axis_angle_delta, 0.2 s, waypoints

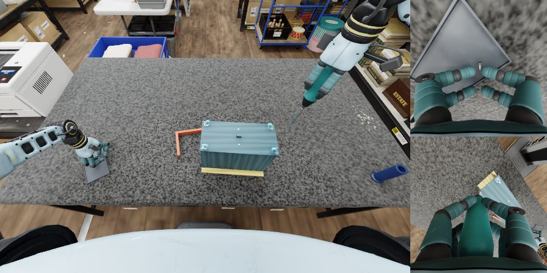R 454 -288 1160, 1 1 -100, -70 71 0, 6, tips 22 -10 128, 19 12 129, -19 5 127, -19 -8 128. L 437 472 763, -3 -13 -99, 97 -24 0, 8, tips 19 12 109, 19 -12 109, -19 -12 109, -19 12 109. Base. Head 0 58. Camera 123 0 1459, 53 0 -85, 0 -100 0

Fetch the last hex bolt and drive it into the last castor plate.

right position: 0.0 0.0 0.1; rotation: 0.92 -0.40 0.00 0.1; gripper: 0.0; thumb: -0.3 2.0 -1.1; index: 0.0 -3.3 -2.2; middle: 0.0 -2.6 -2.0; ring: 0.0 2.8 -2.1
left position: 0.0 0.0 -0.3; rotation: 0.64 -0.76 0.11 0.1; gripper: 0.8; thumb: 0.0 -0.1 0.0; index: 0.0 0.0 0.0; middle: 0.0 0.0 0.0; ring: 0.0 -0.1 0.0
base: 0.0 0.0 0.0
